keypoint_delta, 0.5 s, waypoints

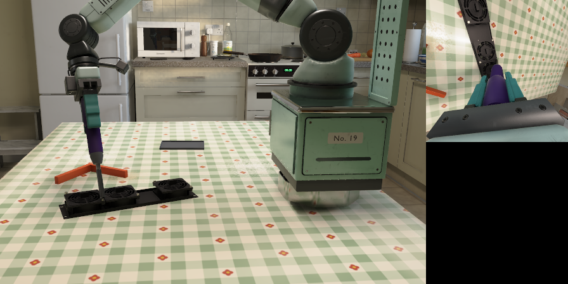R -269 221 981, 20 88 -42, 38 -47 -80, 37. Camera 400, 0 25 97, 100 -1 0

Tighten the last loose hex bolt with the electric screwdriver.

R496480494501499499494511514
